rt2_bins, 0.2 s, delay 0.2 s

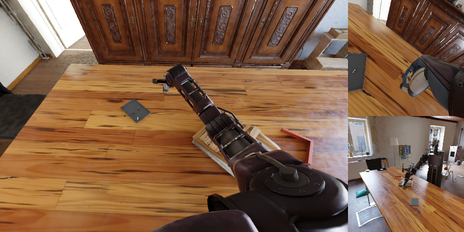R 647 -214 116, 6 20 -98, 95 -31 0, 0, tips 15 33 90, 16 44 91, 6 37 57, -8 35 50, -18 34 46. Base. Head -24 53. Camera 120 -33 650, 55 -24 -80, -41 -91 0

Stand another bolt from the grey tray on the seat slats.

0 128 128 128 128 128 128 255 128 128 128 128 128 128 128 128 128 128 128 128 128 128 128 119 106 124 128 128
